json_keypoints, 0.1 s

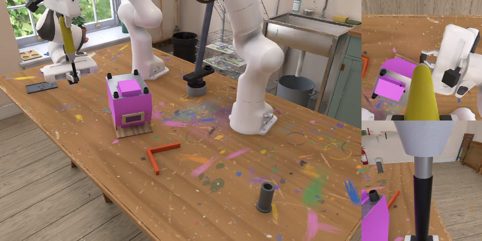R 581 -82 235, 21 97 -16, 98 -21 0, 1. L 585 -73 449, -2 0 -100, 0 -100 0, 34. Camera 1031 974 735, -58 -61 -54, -73 69 0
{"right": {"points": [555.7, -198.2, 253.5, 570.5, -80.2, 234.9, 590.9, -84.5, 234.9]}, "left": {"points": [587.0, -73.0, 569.0, 585.2, -99.8, 449.0, 585.0, -46.2, 449.0]}}

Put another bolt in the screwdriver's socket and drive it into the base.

{"right": {"points": [555.7, -198.2, 254.5, 565.2, -79.0, 236.0, 596.3, -85.7, 236.1]}, "left": {"points": [587.3, -72.9, 568.4, 585.3, -83.0, 448.4, 585.2, -63.0, 448.4]}}
